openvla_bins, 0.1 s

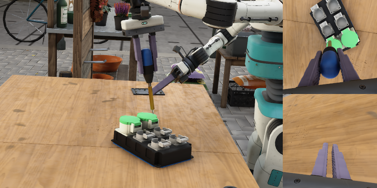R 43 -6 1927, -79 59 -18, -8 19 98, 11. L 21 -83 1544, 12 96 25, -95 19 -25, 36. Base. Camera 1363, 6 -96 -27

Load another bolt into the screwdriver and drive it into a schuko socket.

126 125 138 123 137 119 21 127 137 124 128 128 127 1 128 128 128
